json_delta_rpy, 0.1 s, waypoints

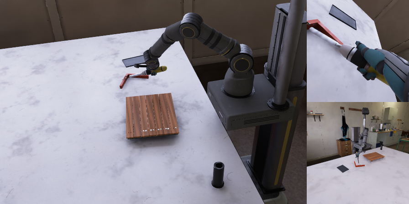R 402 -341 803, 5 0 -100, -41 -91 -2, 0, tips 57 80 66, 18 26 62, 4 23 52. Base. Camera 614 1220 1802, -10 -80 -59, -98 17 -6

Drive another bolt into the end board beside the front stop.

{"arm": {"position": {"x": 1.0, "y": -0.4, "z": -2.1}, "rotation": {"roll": -0.1, "pitch": -0.1, "yaw": 0.0}, "thumb": {"thumb_x": -2.1, "thumb_y": 0.5, "thumb_z": 1.0}, "index": {"index_x": 0.0, "index_y": -0.6, "index_z": -4.0}, "middle": {"middle_x": 0.5, "middle_y": 4.3, "middle_z": -2.1}}, "base": {"forward": -0.2, "left": 1.1, "turn_left": 0.0}}
